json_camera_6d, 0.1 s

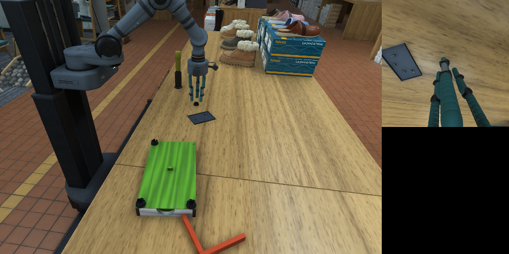R 30 -153 1221, -2 82 57, -80 -35 49, 38. Base. Camera 610, 2 -82 -57
{"arm": {"position": [0.030, -0.153, 1.221], "rotation": [-0.606, 0.441, -0.662, -0.795, -0.354, 0.492], "gripper": 0.038}, "base": [0.000, 0.000, 0.000]}

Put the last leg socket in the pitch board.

{"arm": {"position": [0.030, -0.150, 1.224], "rotation": [-0.615, 0.439, -0.655, -0.788, -0.358, 0.500], "gripper": 0.038}, "base": [0.000, 0.000, 0.000]}
